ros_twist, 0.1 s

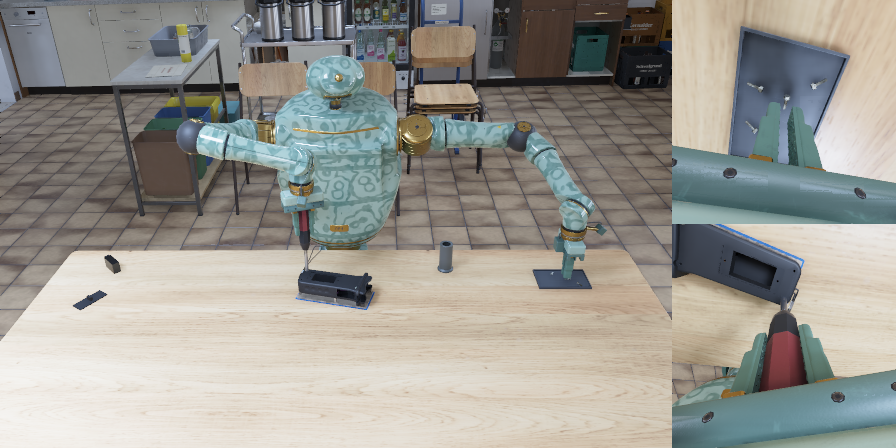R 379 -83 198, -2 -1 -100, 34 -94 0, 30. L 345 670 29, 0 0 -100, 100 1 0, 10. Base. Camera 1936 128 1078, -87 -7 -48, -6 100 -4

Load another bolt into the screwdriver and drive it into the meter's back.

right_twist: {linear: {x: -0.003, y: 0.002, z: 0.014}, angular: {x: 0.00, y: 0.00, z: 0.00}}
right_gripper: {position: 0.000}
left_twist: {linear: {x: -0.004, y: -0.004, z: -0.037}, angular: {x: 0.00, y: 0.00, z: 0.00}}
left_gripper: {position: 0.010}
cmd_vel: {linear: {x: 0.000, y: 0.000}, angular: {z: 0.00}}
